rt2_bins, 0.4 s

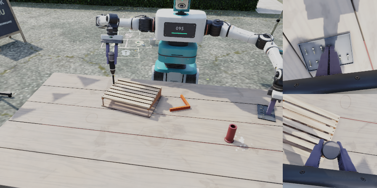R 380 -400 238, 34 1 -94, 1 -100 -1, 36. L 453 570 17, 0 0 -100, 96 -28 0, 2. Base. Camera 1634 -20 875, -82 -13 -56, -15 99 0

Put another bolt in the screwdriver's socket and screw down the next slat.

0 128 129 127 128 128 128 215 129 101 159 125 103 101 255 128 128 128
